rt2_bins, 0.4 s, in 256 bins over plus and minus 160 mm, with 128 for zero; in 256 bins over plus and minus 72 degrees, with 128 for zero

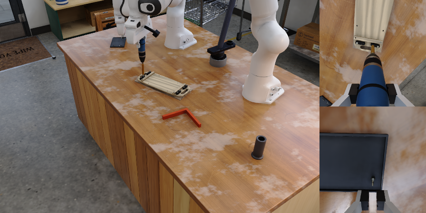R 304 -637 35, -1 1 -100, -54 -84 0, 10. L 464 -97 223, -2 4 -100, 87 49 0, 36. Camera 1173 1180 917, -43 -67 -60, -84 55 -2

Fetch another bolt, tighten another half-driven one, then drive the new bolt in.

0 128 128 128 128 128 128 222 128 127 123 128 128 128 255
